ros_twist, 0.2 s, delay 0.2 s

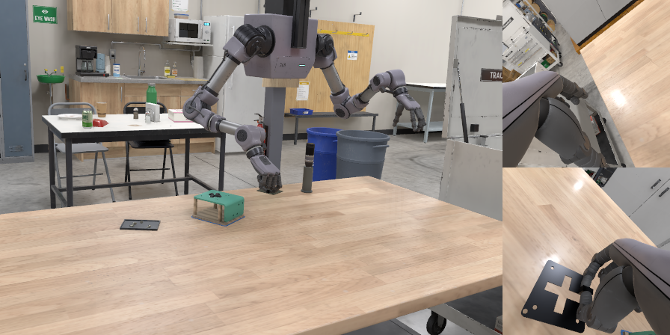R 334 -365 59, 1 0 -100, 100 7 1, 0, tips 15 36 109, 21 53 110, 5 45 63, -12 43 56, -28 40 51. L 447 341 271, 0 0 -100, -98 17 0, 96, tips 15 12 123, 26 -105 124, 5 -106 125, -16 -106 122, -40 -102 103. Base. Camera 1524 -1637 560, -69 68 -23, 69 72 6

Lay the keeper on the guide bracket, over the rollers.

right_twist: {linear: {x: -0.019, y: -0.125, z: 0.063}, angular: {x: 0.03, y: 0.00, z: 1.04}}
right_gripper: {position: 0.001}
right_thumb: {thumb_x: 0.000, thumb_y: 0.000, thumb_z: 0.000}
right_index: {index_x: 0.000, index_y: 0.000, index_z: 0.000}
right_middle: {middle_x: 0.000, middle_y: 0.000, middle_z: 0.000}
right_ring: {ring_x: 0.000, ring_y: 0.000, ring_z: 0.000}
right_little: {little_x: 0.000, little_y: 0.000, little_z: 0.000}
left_twist: {linear: {x: 0.000, y: 0.000, z: 0.000}, angular: {x: 0.00, y: 0.00, z: 0.00}}
left_gripper: {position: 0.096}
left_thumb: {thumb_x: 0.000, thumb_y: 0.000, thumb_z: 0.000}
left_index: {index_x: 0.000, index_y: 0.000, index_z: 0.000}
left_middle: {middle_x: 0.000, middle_y: 0.000, middle_z: 0.000}
left_ring: {ring_x: 0.000, ring_y: 0.000, ring_z: 0.000}
left_little: {little_x: 0.000, little_y: 0.000, little_z: 0.000}
cmd_vel: {linear: {x: 0.000, y: 0.000}, angular: {z: 0.00}}
